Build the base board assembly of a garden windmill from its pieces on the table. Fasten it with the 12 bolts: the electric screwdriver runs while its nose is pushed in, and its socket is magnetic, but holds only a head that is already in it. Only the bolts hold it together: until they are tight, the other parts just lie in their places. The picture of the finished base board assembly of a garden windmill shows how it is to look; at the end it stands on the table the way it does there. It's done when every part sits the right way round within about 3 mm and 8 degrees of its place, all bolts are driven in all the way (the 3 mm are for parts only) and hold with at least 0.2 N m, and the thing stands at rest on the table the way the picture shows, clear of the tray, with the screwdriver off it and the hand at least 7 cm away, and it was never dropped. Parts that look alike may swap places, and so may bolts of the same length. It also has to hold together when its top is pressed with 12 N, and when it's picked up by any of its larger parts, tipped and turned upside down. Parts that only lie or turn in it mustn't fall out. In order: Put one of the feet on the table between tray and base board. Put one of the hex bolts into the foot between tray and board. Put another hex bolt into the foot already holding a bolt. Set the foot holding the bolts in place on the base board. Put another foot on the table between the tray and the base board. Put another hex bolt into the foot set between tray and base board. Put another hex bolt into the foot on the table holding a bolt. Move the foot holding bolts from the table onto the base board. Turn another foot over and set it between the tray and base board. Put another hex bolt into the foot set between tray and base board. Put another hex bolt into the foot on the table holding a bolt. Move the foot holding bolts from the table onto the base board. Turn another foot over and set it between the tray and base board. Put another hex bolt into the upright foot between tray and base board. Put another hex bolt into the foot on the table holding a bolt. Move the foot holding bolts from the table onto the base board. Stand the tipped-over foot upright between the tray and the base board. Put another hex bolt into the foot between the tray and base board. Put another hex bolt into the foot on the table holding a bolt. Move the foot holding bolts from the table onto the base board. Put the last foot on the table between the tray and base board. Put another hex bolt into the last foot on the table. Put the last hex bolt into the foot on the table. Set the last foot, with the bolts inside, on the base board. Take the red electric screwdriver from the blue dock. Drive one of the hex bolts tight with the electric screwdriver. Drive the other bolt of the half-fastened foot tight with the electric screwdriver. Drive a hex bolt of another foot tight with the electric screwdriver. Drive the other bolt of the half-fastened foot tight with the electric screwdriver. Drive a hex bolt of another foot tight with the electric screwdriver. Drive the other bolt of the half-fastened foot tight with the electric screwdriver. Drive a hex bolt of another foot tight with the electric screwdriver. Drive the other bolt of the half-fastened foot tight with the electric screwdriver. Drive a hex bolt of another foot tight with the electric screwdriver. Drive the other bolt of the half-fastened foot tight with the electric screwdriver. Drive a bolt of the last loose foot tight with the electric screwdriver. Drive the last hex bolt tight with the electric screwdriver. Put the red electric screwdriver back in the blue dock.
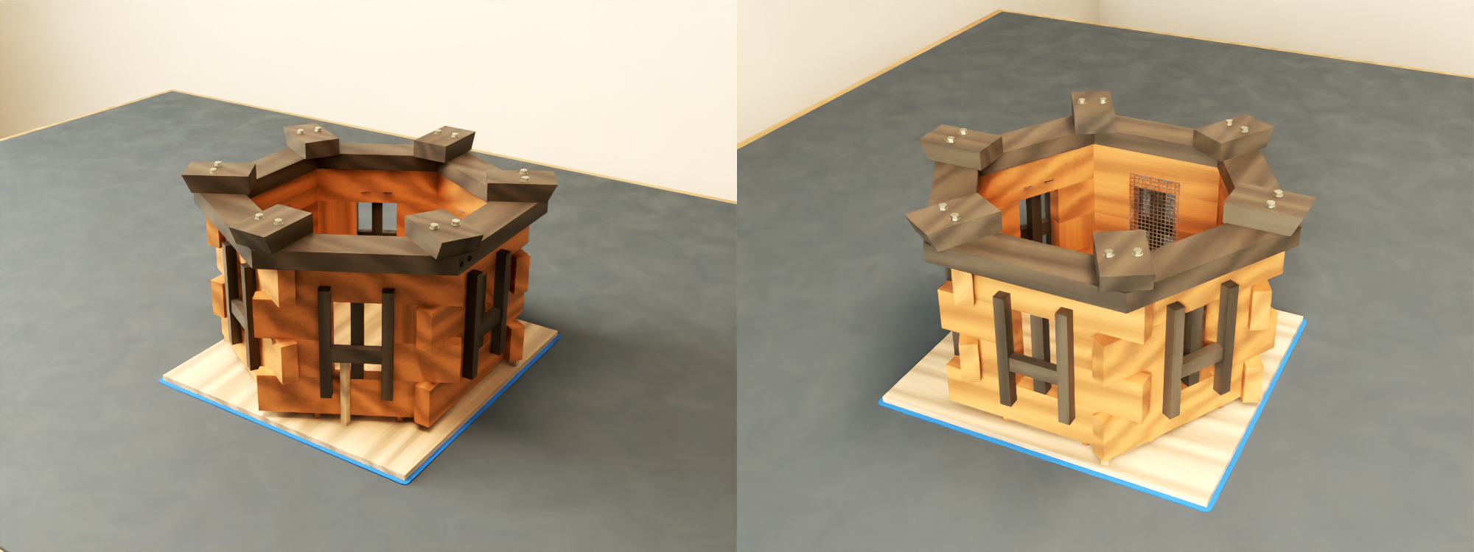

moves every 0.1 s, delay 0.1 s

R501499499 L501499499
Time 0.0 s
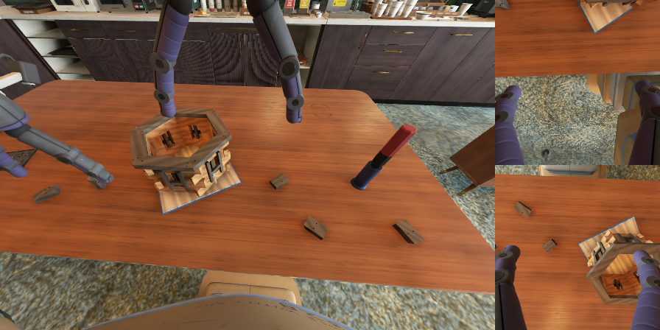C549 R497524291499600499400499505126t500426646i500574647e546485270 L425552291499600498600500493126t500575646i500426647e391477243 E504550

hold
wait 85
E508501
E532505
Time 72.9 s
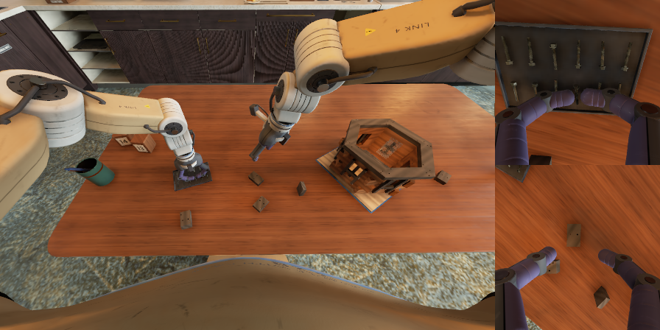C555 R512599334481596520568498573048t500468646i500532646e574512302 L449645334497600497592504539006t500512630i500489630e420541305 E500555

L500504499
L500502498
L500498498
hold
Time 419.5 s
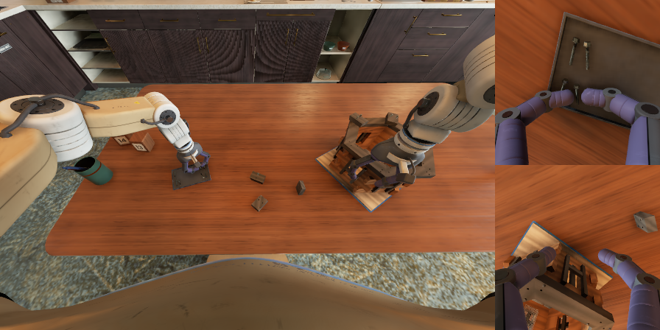C555 R586601307499600499407499536048t500467646i500532647e625512277 L452644347508599509421512439007t500512630i500489631e416549303 E500555

hold
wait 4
Lt500496500i500505500
hold
Lt500496500i500505500
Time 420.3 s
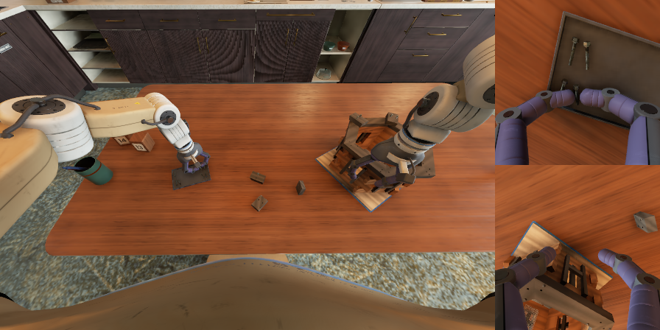C555 R586601307499600499407499535048t500467646i500532647e625512277 L452644347508599509421512440000t500508629i500492631e416549303 E500555

Lt500497501i500504500
Lt500499501i500501500
Lt500500499i500503498
L499500499t500499498i500505496
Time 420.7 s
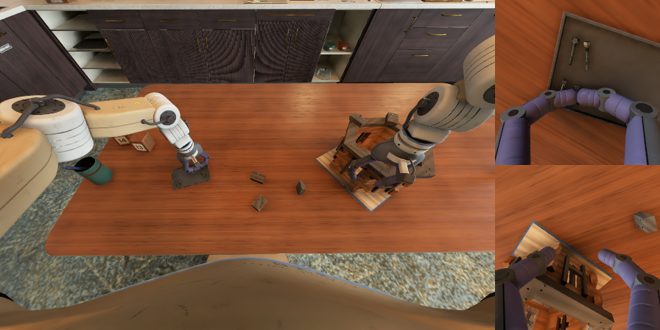C555 R586601307499600499407499535048t500467646i500532647e625512277 L452644347508599509421512440000t500507630i500493631e416549303 E500555

hold
Lt500497498i500506497
Lt500496498i500507497
hold
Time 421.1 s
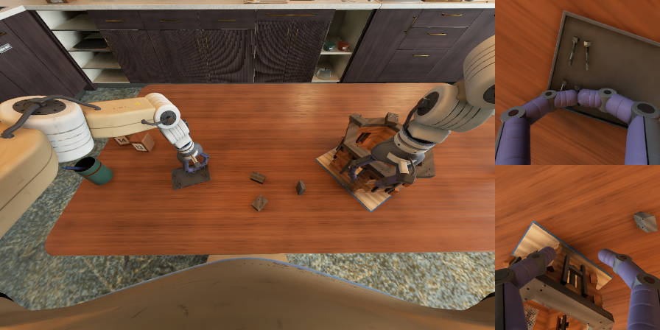C555 R586601307499600499407499536048t500467646i500532647e625512277 L452644347508599509421512440000t500508629i500494630e416549303 E500555

Lt500495498i500508496
hold
Lt500495497
hold
Le500515497
Re497497502
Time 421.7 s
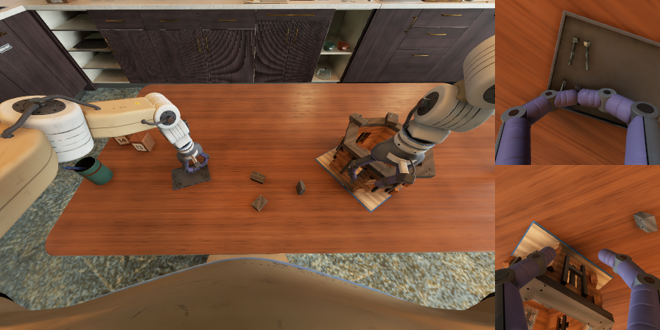C555 R586601307499600499407499536048t500467646i500532647e625512277 L452643348508599509421512440000t500508630i500494630e416551303 E500555

L498496497
L500490498
L500485499
L499482499
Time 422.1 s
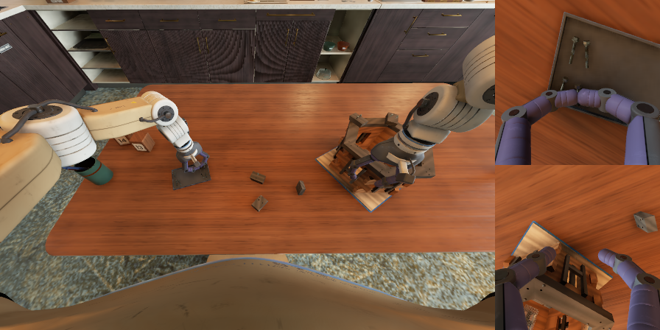C555 R586601307499600499407499535048t500467646i500532647e625512277 L452641347508599509421512440000t500507630i500494630e415551302 E500555

L499487498
L499493498
Lt500496498i500505497
Lt500497498i500504498
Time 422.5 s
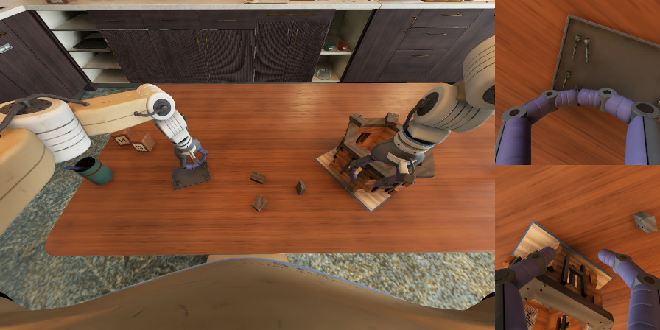C555 R586601307499600499407499536048t500467646i500532647e625512277 L452638347508599509421512440000t500507630i500495630e414549303 E500555

hold
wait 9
L499497499t500497498
L499495499
L501491498
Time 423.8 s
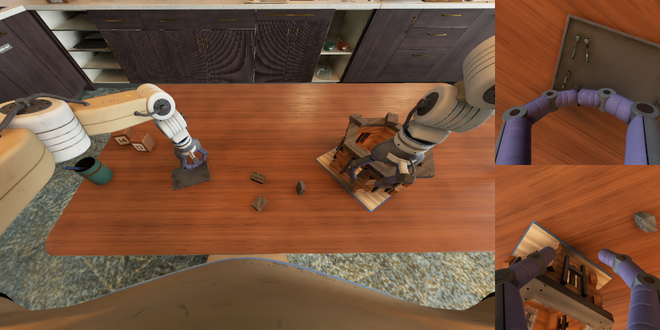C555 R586601307499600499407499536048t500467646i500532647e625512277 L452637347508599509421512440000t500507629i500495630e414549303 E500555

L503489497500500499500
L506489497501496497500
L508491497502492495500
L512493496502489493500
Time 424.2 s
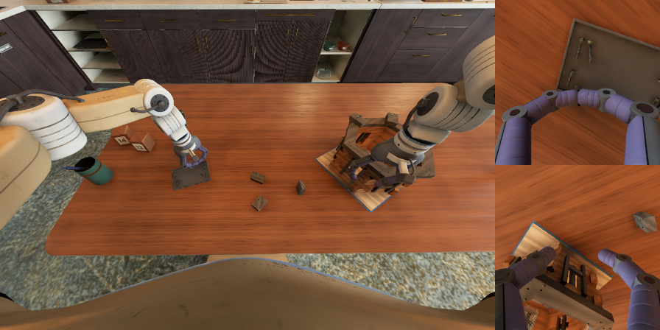C555 R586601307499600499407499535048t500467646i500532647e625512277 L454634347510599510424515437000t500507629i500495630e411548302 E500555

L515496495502488492500t500497498
L517497495502487492500
L517497495502487492500
L517498494502487491500
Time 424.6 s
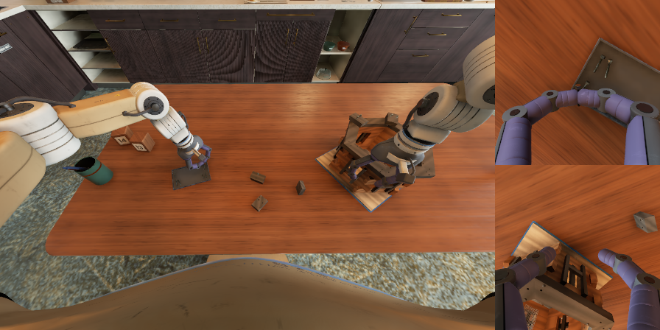C555 R586601307499600499407499536048t500467646i500532647e625512277 L461632346518597516438524425000t500507629i500495630e408551300 E500555

L516498494502487491500
L517498494502488491500
L517499495501488491500
L517499495501488490500
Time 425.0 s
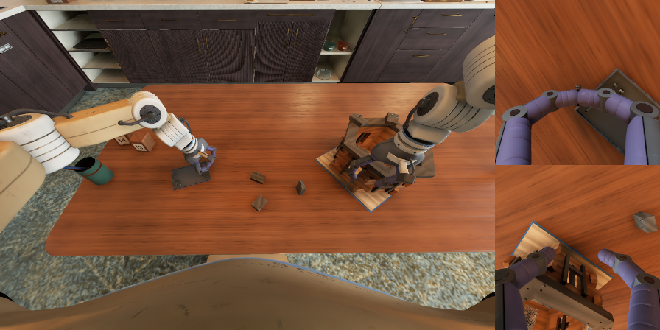C555 R586601307499600499407499536048t500467646i500532647e625512277 L468632344527594522456533416000t500507629i500495630e405556298 E500555

L517497495501488490500
L517497495500489490500
L518497495500488489500
L517498495500488489500i500503499
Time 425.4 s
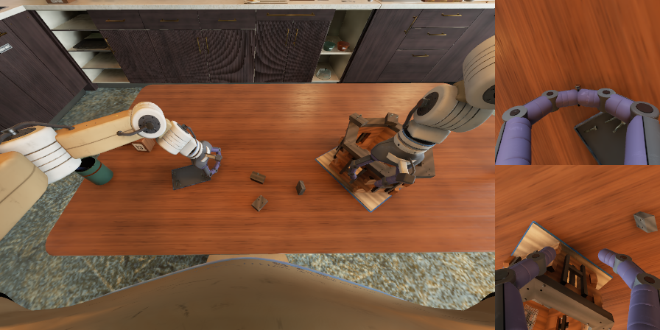C555 R586601307499600499407499536048t500467646i500532647e625512277 L476631343535589528476537410000t500507629i500495630e403561295 E500555

L516498494500489489500
L516498494499489490500
L516498495499489489500
L517498495499490489500e499511494
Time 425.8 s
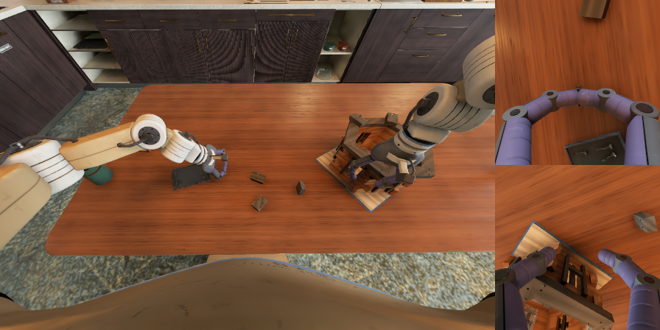C555 R586601307499600499407499535048t500467646i500532647e625512277 L483631341543584534497538408000t500507629i500495630e403567292 E500555

L516497495499490489500
L518497495498490488500
L518498495498490488500
L518498495498490488500
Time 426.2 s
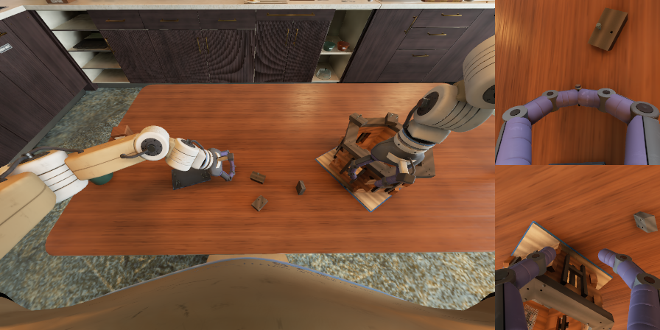C555 R586601307499600499407499535048t500467646i500532647e625512277 L490630340550578538517535408000t500507629i500495630e403572290 E500555

L517498496498490488500t500496498
L516497496498491488500
L516497495498491488500
L516498495497491487500i500504498
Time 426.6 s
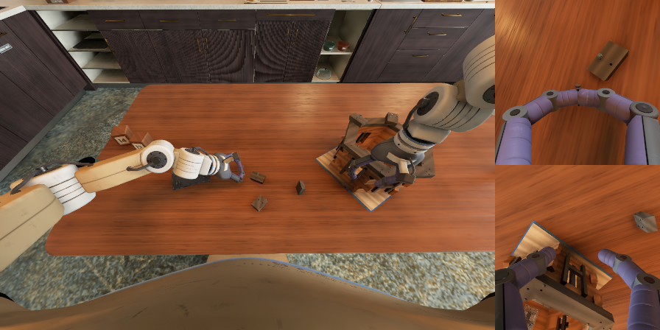C555 R586601307499600499407499536048t500467646i500532647e625512277 L498629338558569544536526411000t500506630i500495631e404579286 E500555

L516498495497491487500
L516498496497492487500t500497498
L516498496497492487500i500506497e507513491
L515500496496492487500
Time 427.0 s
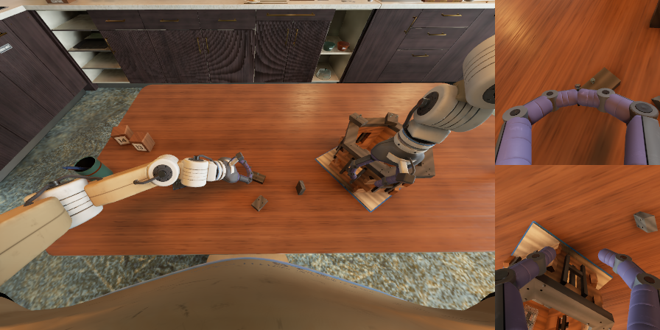C555 R586601307499600499407499536048t500467646i500532647e625512277 L505629337563561547549515414000t500506630i500495631e407585281 E500555

L513501496496493487500
L511505496497494489500
L510508496499496492500
L507511497499498496500
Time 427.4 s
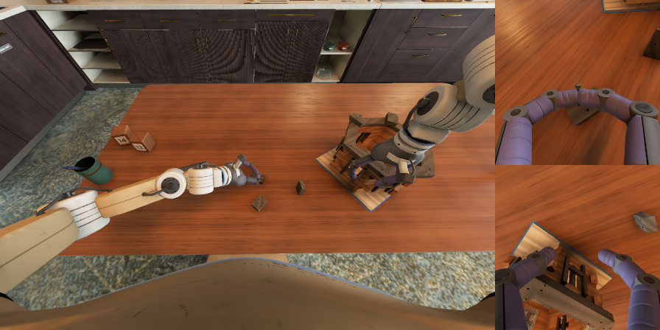C555 R586601307499600499407499535048t500467646i500532647e625512277 L510631336568554550558502419000t500507630i500495631e410590277 E500555

L503511497500499498500
L500508498
L499505498
L499502499
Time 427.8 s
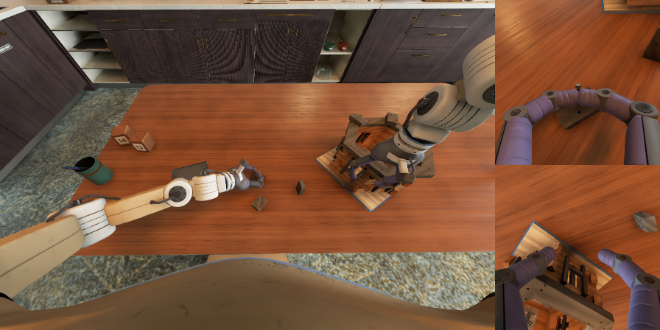C555 R586601307499600499407499536048t500467646i500532647e624512277 L512635335569552551559500420000t500507630i500495631e412592275 E500555

hold
L499499499
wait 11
L499499499
L498501498
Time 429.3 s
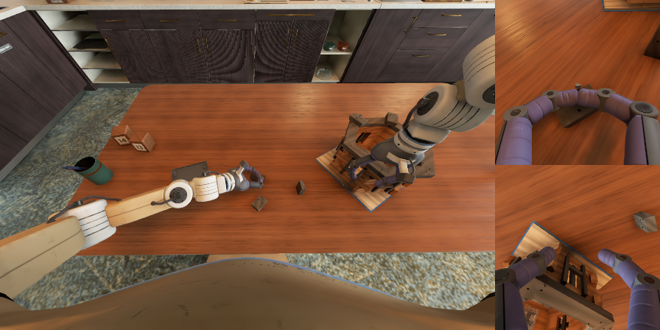C555 R586601307499600499407499535048t500467646i500532647e624512277 L512636335569552551559500420000t500507630i500495631e412592275 E500555

L497502498
L497502498
L498501498
hold
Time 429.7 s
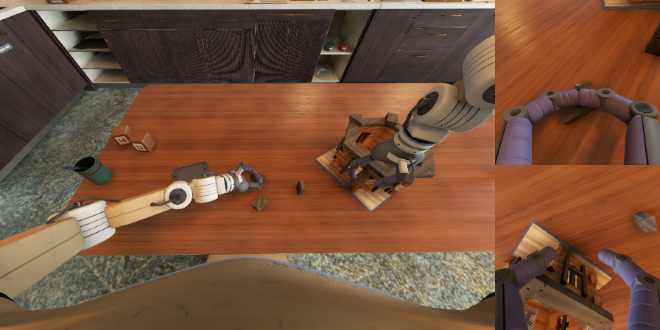C555 R586601307499600499407499535048t500467646i500532647e624512277 L511637335569552551559500420000t500507630i500495631e411593274 E500555

L499499499
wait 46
L499499499
L499502499
L500504499
L500503499502500497500
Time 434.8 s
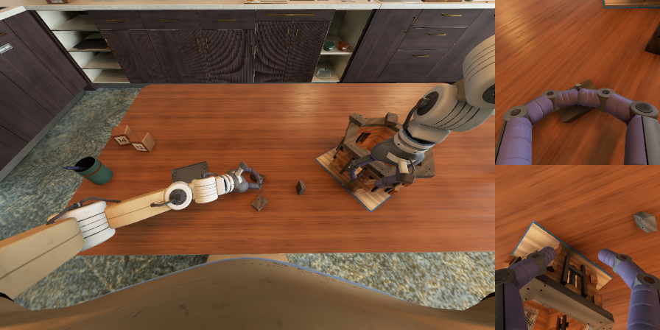C555 R586601307499600499407499535048t500467646i500532647e624512277 L511638335569552551559500420000t500507630i500495631e412593274 E500555

L499501499504500495500
L498500498506500493500
L498500498507500491500
L498501498508500489500
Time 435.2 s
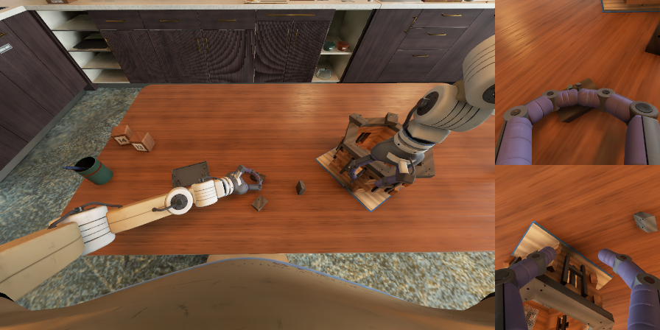C555 R586601307499600499407499535048t500467646i500532647e624512277 L511639335572544553559500419000t500507630i500495631e411596270 E500555

L498501499508500489500
L497500499509500488500
L497500498508500489500t500498499i500503498
L498500498506499493500t500499500i500500499
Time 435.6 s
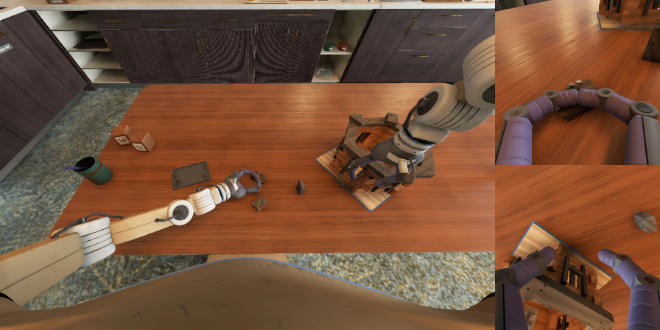C555 R586601307499600499407499536048t500467646i500532647e624512277 L511639335578525557559500419000t500507630i500496631e413599265 E500555

Lt500506500i500493500
L499499499501500499500t500511500i500489500
L499498499i500490500
Lt500504500e500498504
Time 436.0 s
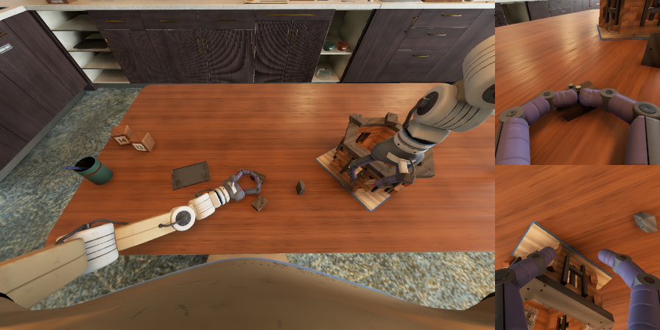C555 R586601307499600499407499536048t500467646i500532647e624512277 L511639334579519558559500419010t500514630i500488631e414600264 E500555

hold
hold
hold
L498498498
